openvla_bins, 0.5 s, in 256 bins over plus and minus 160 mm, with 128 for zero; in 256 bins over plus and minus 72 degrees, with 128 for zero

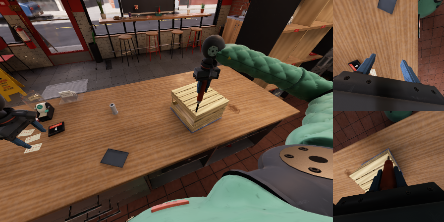R 188 -110 631, 0 70 72, -98 15 -15, 30. L -575 116 521, 0 69 72, -7 72 -69, 70. Base. Head -21 46. Camera 1520, 0 -69 -72

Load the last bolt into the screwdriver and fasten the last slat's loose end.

129 135 132 128 128 128 47 128 128 128 128 128 128 163 128 128 128 128 128
